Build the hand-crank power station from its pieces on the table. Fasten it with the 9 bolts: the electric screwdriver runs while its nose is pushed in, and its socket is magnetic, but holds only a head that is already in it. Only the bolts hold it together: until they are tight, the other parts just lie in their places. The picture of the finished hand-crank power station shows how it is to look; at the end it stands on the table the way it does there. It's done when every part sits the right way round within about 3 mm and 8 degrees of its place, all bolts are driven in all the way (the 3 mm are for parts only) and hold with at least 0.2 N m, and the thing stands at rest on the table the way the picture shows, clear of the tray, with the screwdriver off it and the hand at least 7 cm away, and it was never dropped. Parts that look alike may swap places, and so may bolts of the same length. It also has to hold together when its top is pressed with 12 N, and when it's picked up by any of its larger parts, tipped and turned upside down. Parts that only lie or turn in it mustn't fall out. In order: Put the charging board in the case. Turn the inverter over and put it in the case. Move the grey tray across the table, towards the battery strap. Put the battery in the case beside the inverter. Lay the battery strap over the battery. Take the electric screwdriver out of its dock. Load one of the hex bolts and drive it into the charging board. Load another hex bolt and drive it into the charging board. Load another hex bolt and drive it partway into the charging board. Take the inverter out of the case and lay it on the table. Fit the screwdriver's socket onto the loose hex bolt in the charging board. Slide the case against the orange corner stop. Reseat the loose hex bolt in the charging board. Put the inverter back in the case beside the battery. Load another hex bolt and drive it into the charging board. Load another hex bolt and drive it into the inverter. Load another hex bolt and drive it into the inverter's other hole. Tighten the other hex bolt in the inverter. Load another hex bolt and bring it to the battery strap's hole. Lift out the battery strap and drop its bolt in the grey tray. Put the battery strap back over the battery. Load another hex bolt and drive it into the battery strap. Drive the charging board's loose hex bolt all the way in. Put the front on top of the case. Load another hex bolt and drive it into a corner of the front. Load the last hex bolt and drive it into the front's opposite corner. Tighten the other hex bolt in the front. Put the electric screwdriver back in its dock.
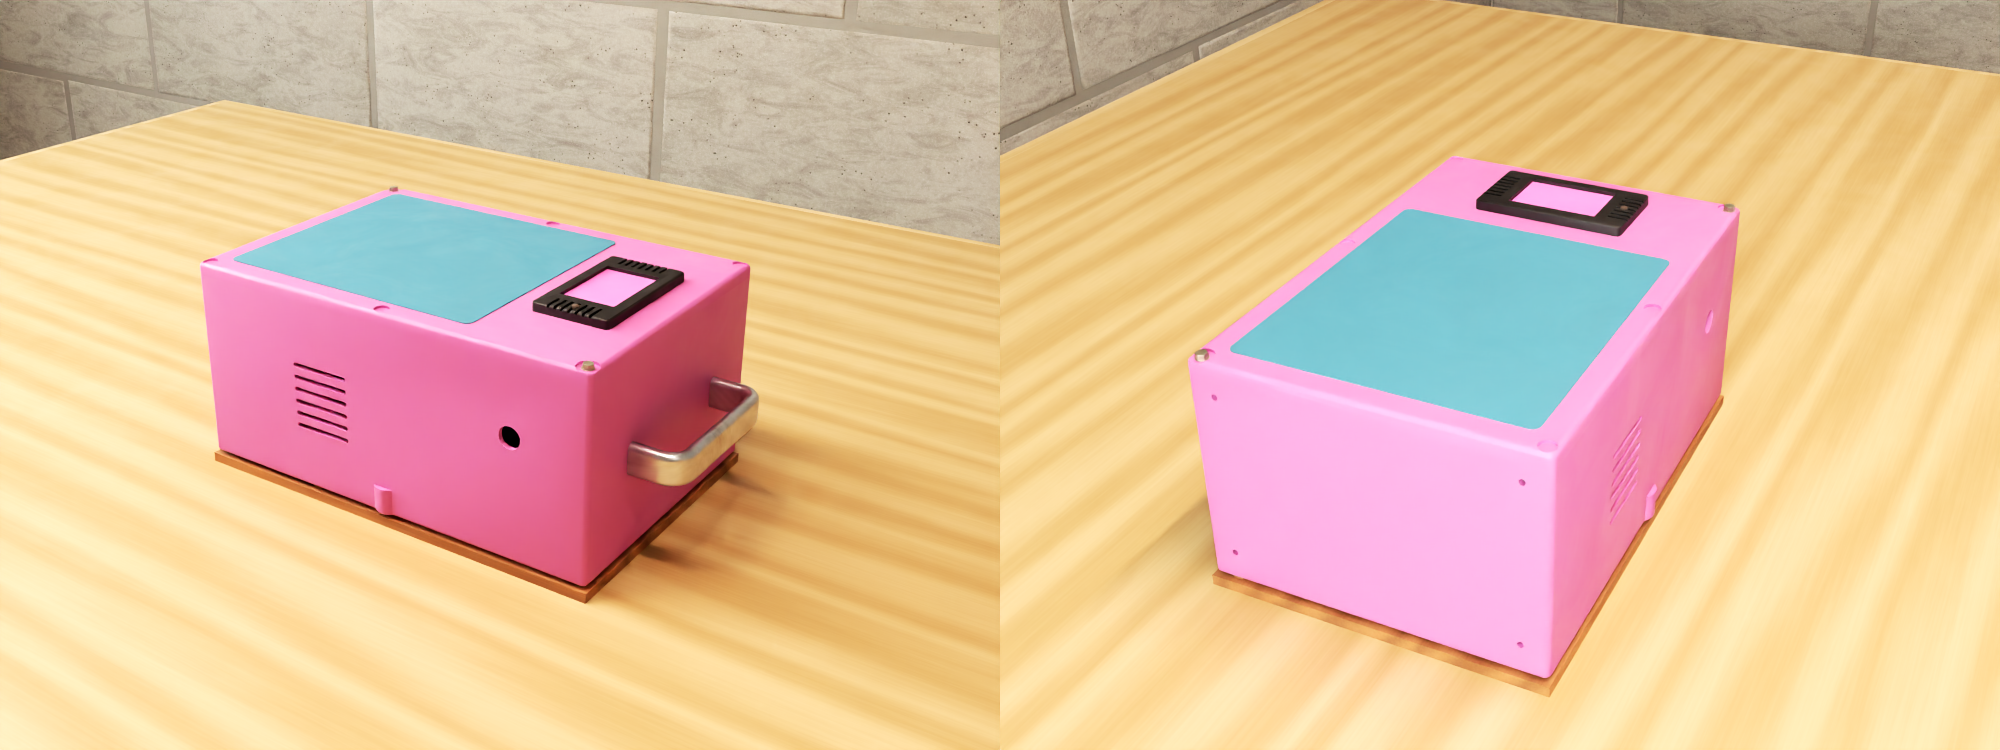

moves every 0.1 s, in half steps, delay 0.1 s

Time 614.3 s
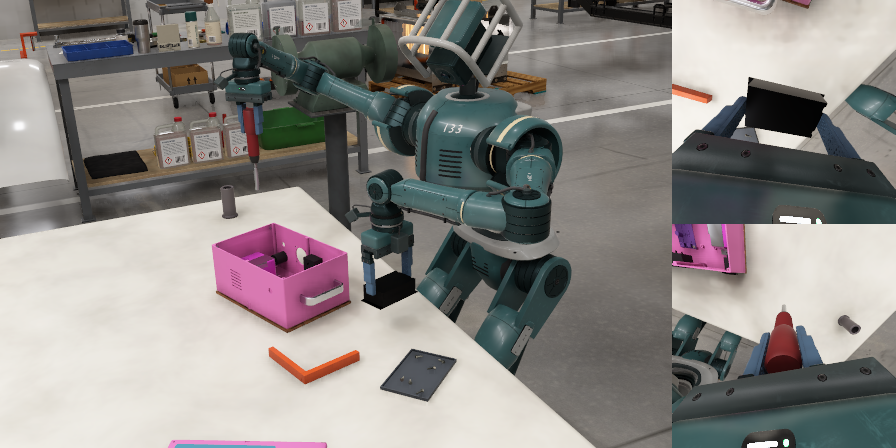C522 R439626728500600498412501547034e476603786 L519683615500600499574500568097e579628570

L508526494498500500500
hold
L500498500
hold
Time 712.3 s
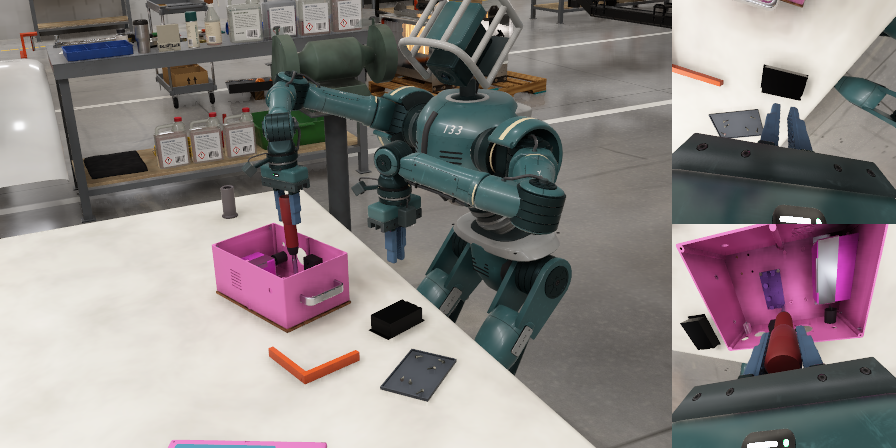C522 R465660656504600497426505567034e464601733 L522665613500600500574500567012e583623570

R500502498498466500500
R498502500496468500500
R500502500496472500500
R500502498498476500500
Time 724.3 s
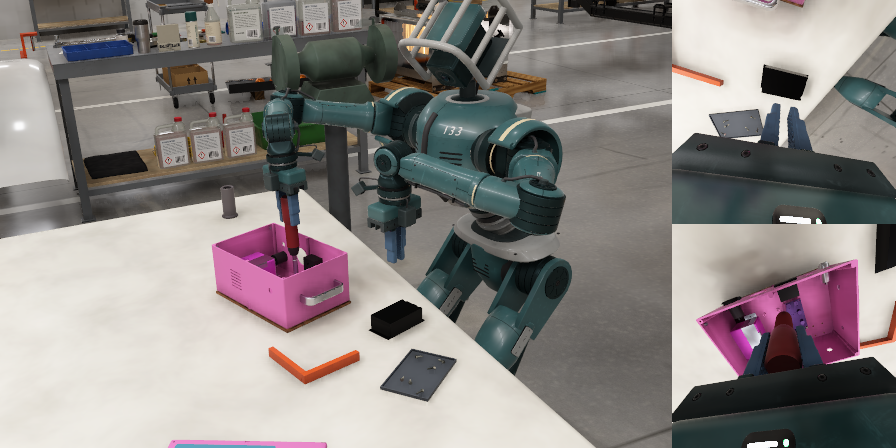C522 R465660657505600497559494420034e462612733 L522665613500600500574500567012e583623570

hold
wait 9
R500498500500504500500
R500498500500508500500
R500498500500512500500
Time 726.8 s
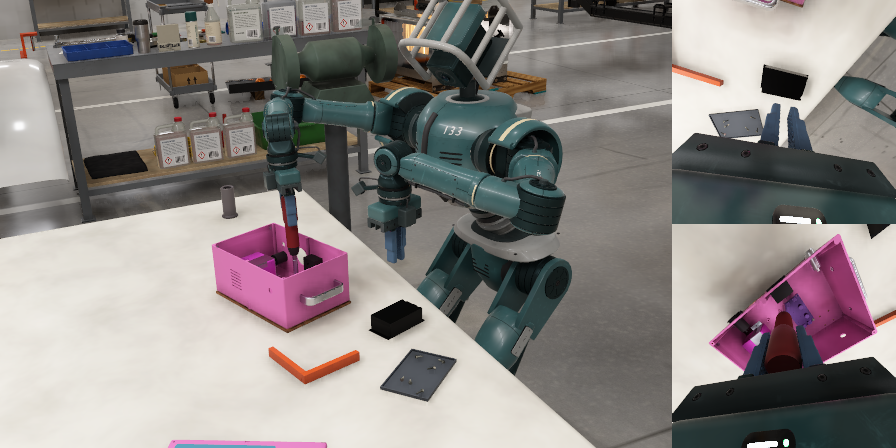C522 R466660657505600496530494405034e462612734 L522665613500600500574500567012e583623570

R500500500500516500500
R500500500500514500500
R500500500500514500500
R500500500500514500500
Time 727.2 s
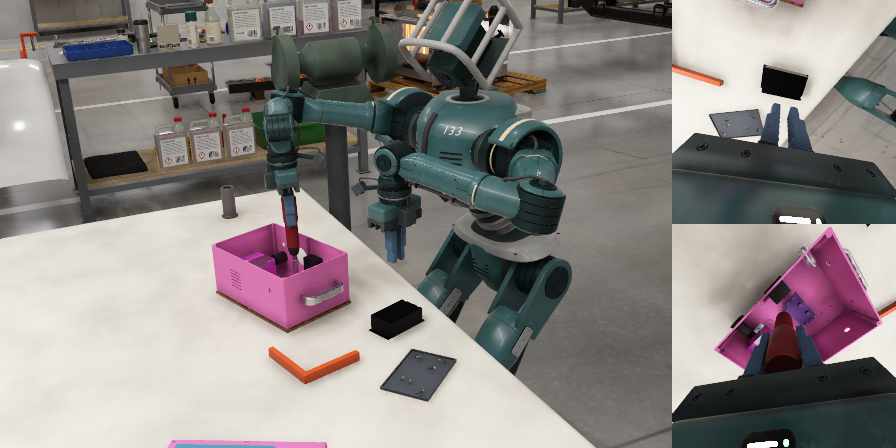C522 R466660657505600495520495402034e462612734 L522665613500600500574500567012e583623570

R500500500500514500500e500492500
R500500500500510500500
hold
hold
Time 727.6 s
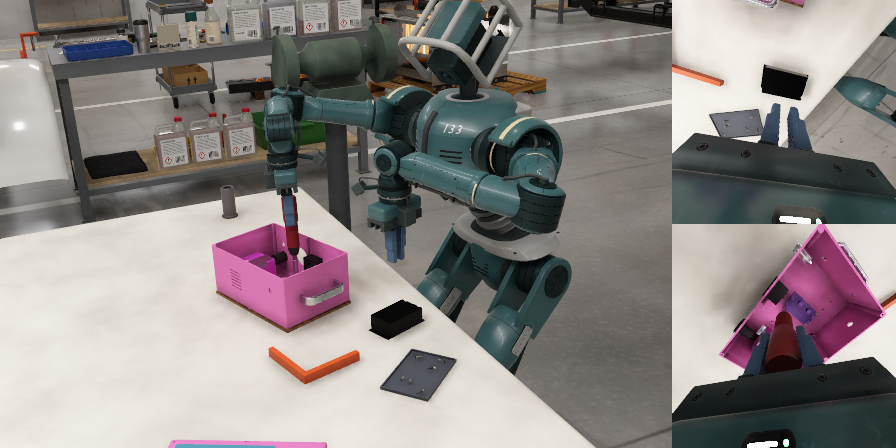C522 R466660657505600495512495401034e462611734 L522665613500600500574500567012e583622570

hold
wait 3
R498500500500504500500
R498500500500508500500
R500500500500512500500
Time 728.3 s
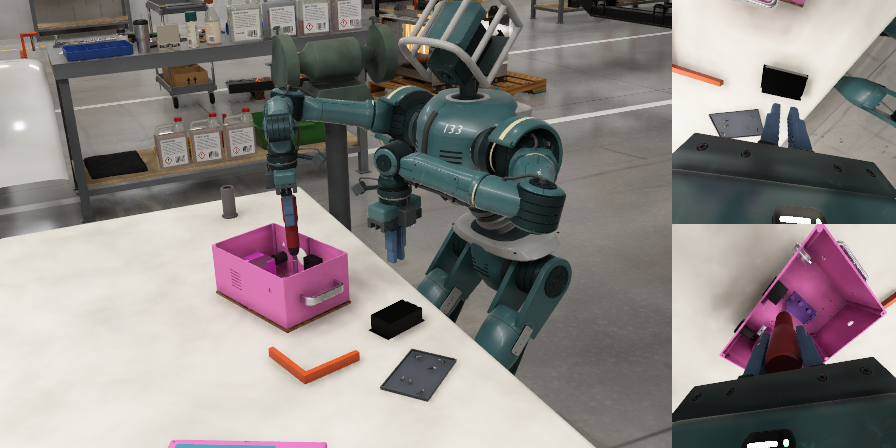C522 R466660657505600495510495401034e462611734 L522665613500600500574500567012e583622570

R500500500500514500500
R500500500500514500500
R498500500500514500500
R500500500500516500500
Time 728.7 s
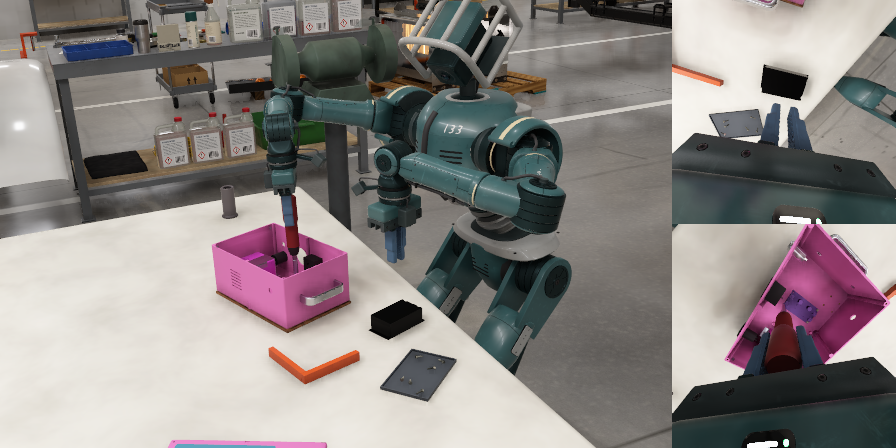C522 R466660657505600495500495400034e462610734 L522665613499600500574500567012e583622570

R500500500500516500500
R500498500500514500500
R500500500500514500500
R500500500500514500500
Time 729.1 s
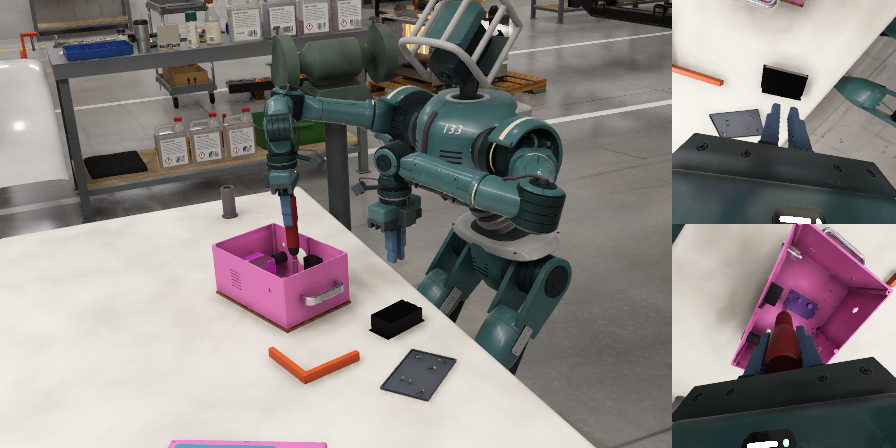C522 R466660657505600495490495401034e462610735 L522666613500600500574500567012e583622570

R500498500500514500500
R498498500500514498500
R498500500500514500500
R500500500500512500500
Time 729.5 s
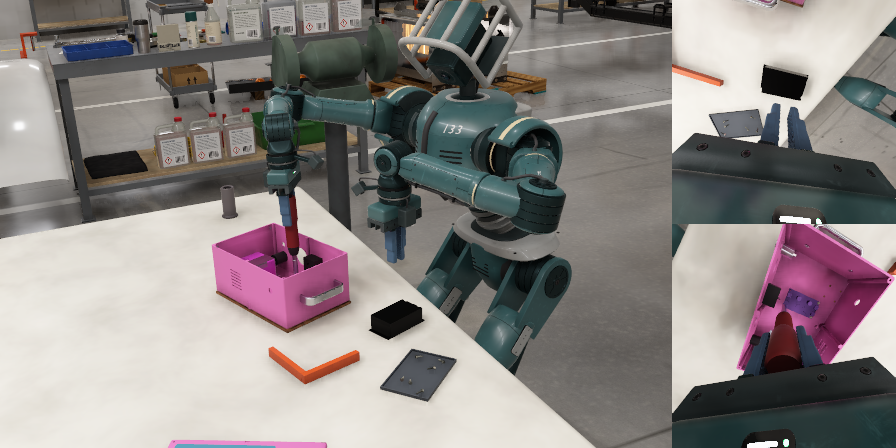C522 R466660657505600495479496402034e462610735 L522666613500600500574500567012e583622570

hold
hold
hold
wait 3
R500498500500508500500
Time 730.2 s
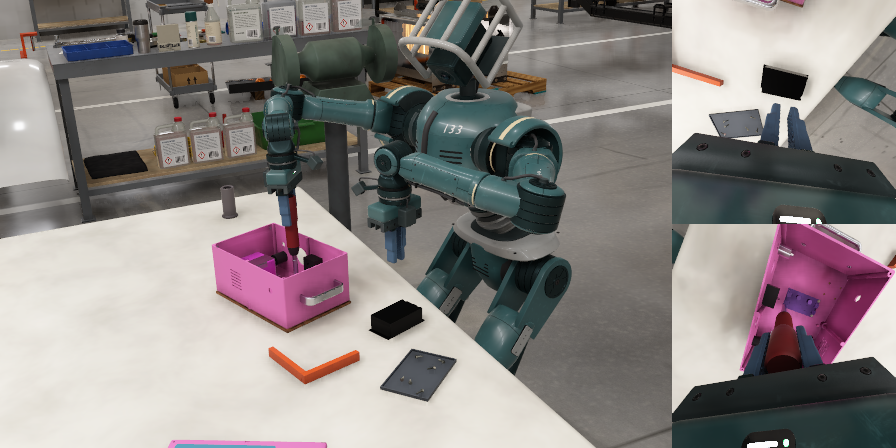C522 R466660657505600495475496403034e462610735 L522665613500600500574500567012e583622570

R500498500500518500500
R500498500500524500500
R500498500500524500500
R500498500500524500500
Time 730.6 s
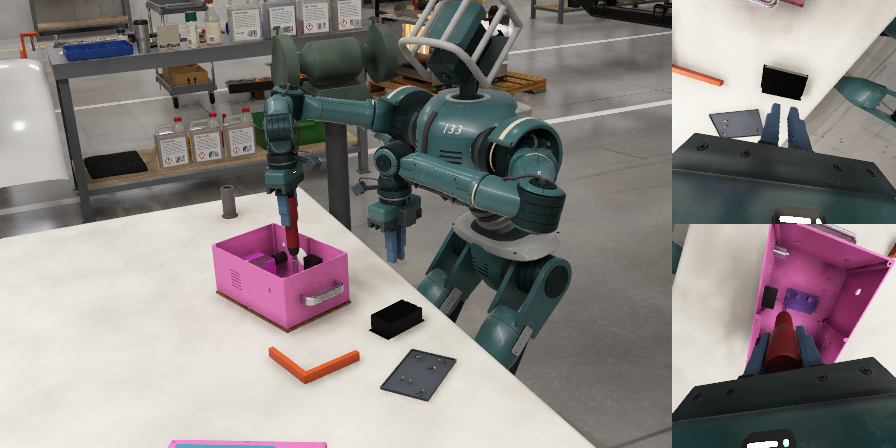C522 R466660657505600495465496406034e462610735 L522665613500600500574500567012e583622570

R500498502500524500500
R500498502500524498500
R498500502500524498500e502492502
R500500500502522500500
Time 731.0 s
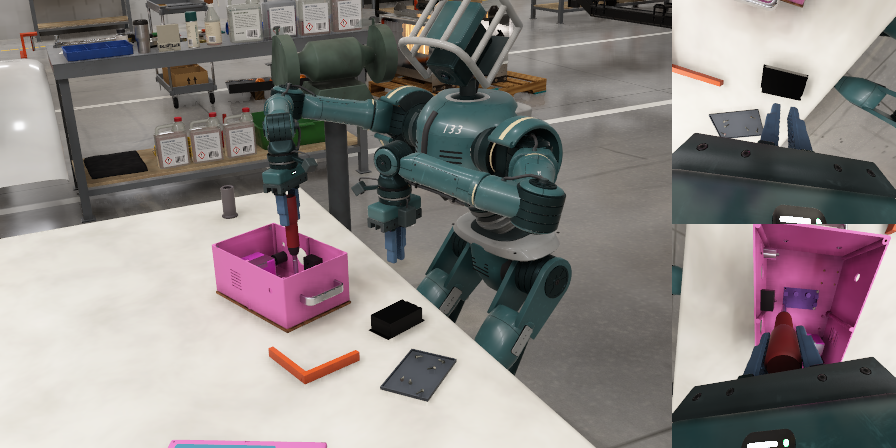C522 R466660657504600494449497414034e462609735 L522665613500600500574500567012e583622570

R500500500502522500500
R500498500502524500500
R500498502500524500500
R500498502500516500500
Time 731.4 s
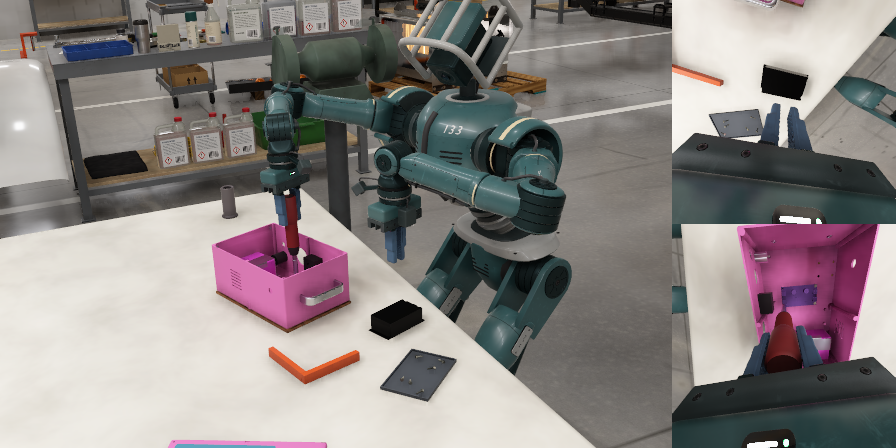C522 R466660657504600494435498424034e462608735 L522665613500600501574500568012e583623570

hold
hold
hold
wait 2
R500498500502504502500
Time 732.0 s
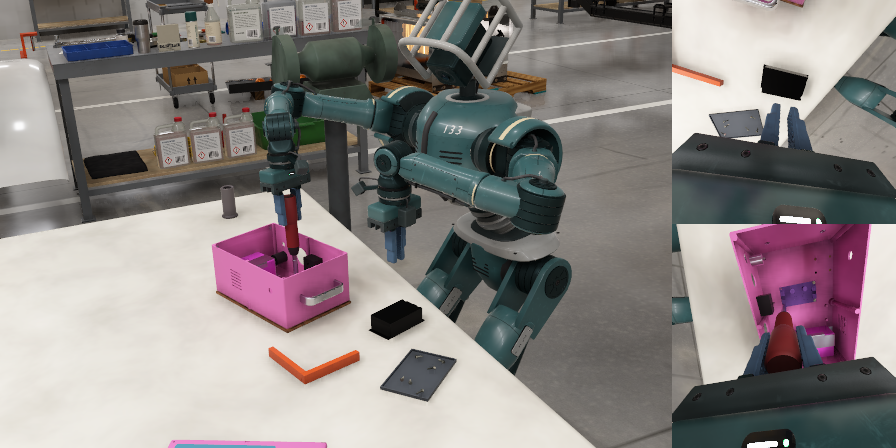C522 R466660657504600494430498429034e462608736 L522665613500600500574500567012e583623570

R500498500502516500500
R500500502502530500500
R500500502502538498500
R500498502502538498500
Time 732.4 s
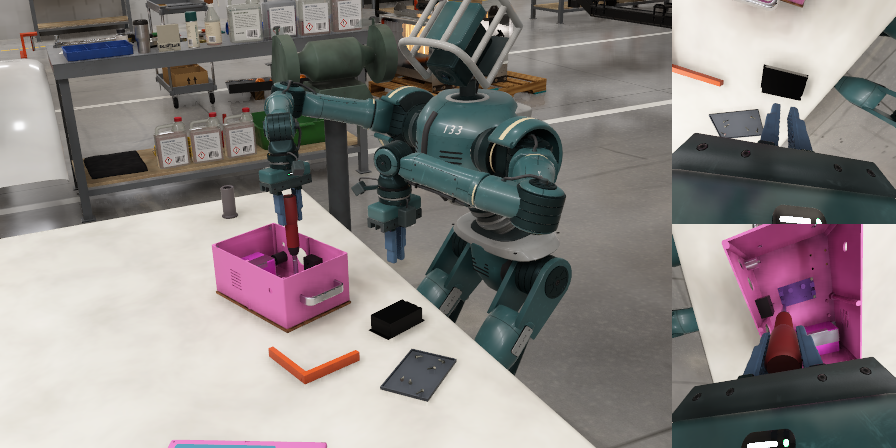C522 R466660657504600494420499440034e462608736 L522665613500600500574500567012e583623570

R500498500502538498500
R500498500502538500500
R500498500502538500500
R500498502502538500500
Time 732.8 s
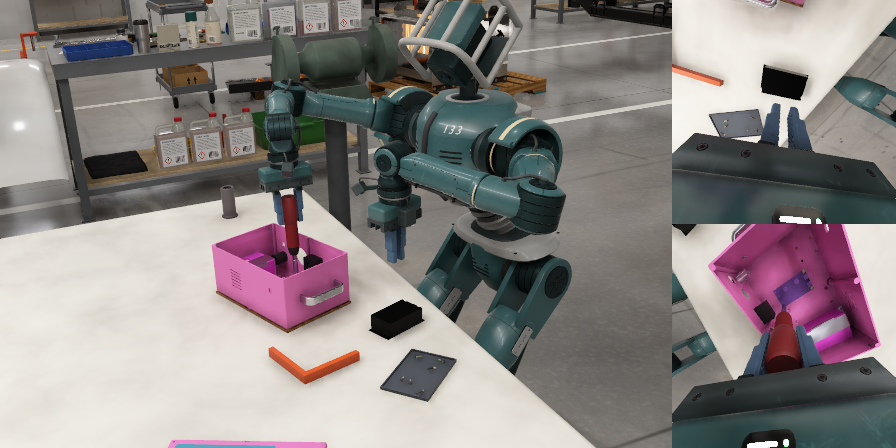C522 R466660657504600494407501464034e462607736 L522665613500600500574500567012e583623570

R500498502502538498500e504488500
R500498502502534498500
R500498500502520500500
hold
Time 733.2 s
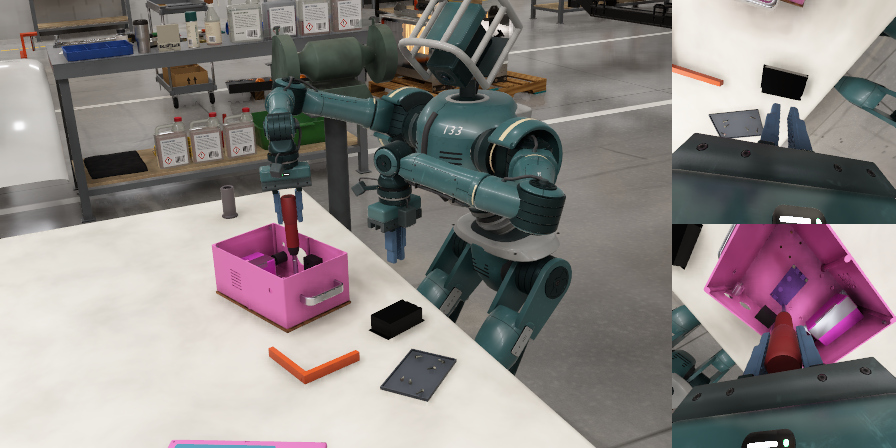C522 R466660657503600493401503489034e463605736 L522666613500600501574500567012e583623570

hold
hold
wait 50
R500498502502504500500
R500498500502512500500
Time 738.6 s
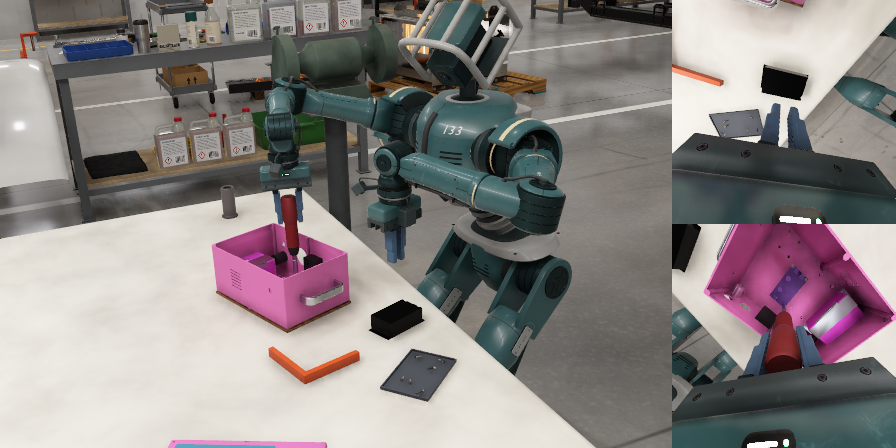C522 R466660657503600494401503490034e463605736 L522666613500600500574500567012e583623570

R502498498502518502500
R502498498502522502500
R502500498502524502500
R502500498502524500500
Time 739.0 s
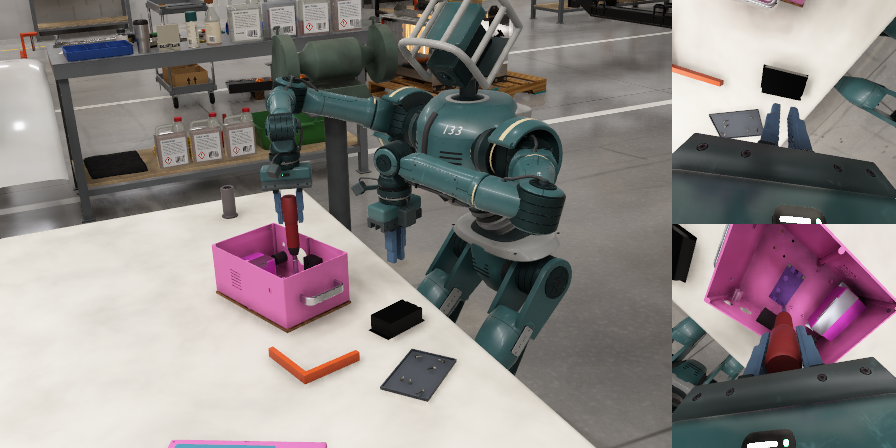C522 R466660657502600494400502501034e463605735 L522665613500600500574500567012e583623570

R502500498502522500500
R502500498502522502500
R502500498502522502500
R502498498502524500500
